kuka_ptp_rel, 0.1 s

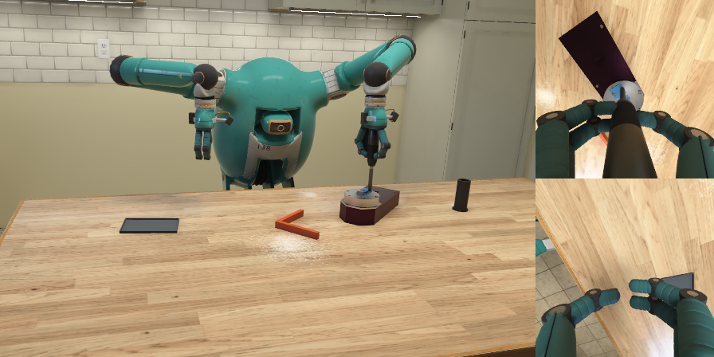R joints 101 92 -65 117 102 -90 69, 447 -303 153, -1 1 -100, 95 -32 -1, 11, tips 0 -14 129, 12 13 131, -12 13 131. L joints 140 55 -112 82 -62 73 56, 593 153 178, 6 1 -100, 98 18 6, 19, tips 0 20 128, 12 -17 129, -12 -14 129. Torso joints 383. Base. Camera 1915 -524 527, -92 26 -28, 26 97 4

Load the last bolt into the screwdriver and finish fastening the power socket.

R: GRIP(10.7)
L: GRIP(4.0)
